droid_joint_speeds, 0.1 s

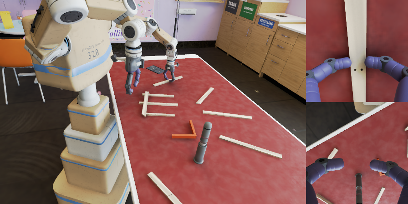R joints 137 27 -117 113 -70 35 84, 349 -212 339, 0 0 -100, 0 100 0, 38, tips 0 -27 130, 0 27 130. L joints 76 50 -121 49 -49 18 -121, 387 555 3, 1 0 -100, 77 -64 1, 19, tips 0 20 130, 0 -16 130. Torso joints 532. Base. Camera 575 -885 758, -17 81 -56, 97 24 6

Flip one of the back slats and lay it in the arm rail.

[0.00, 0.01, 0.00, 0.01, 0.00, 0.00, 0.00, 0.70, 0.000, 0.000, 0.000, 0.000, 0.000, 0.000, 0.26, 0.19, 0.03, 0.36, -0.20, -0.16, 0.01, 0.97, 0.000, 0.000, 0.000, 0.000, 0.016, 0.001, 0.000, 0.000, 0.000, 0.00]
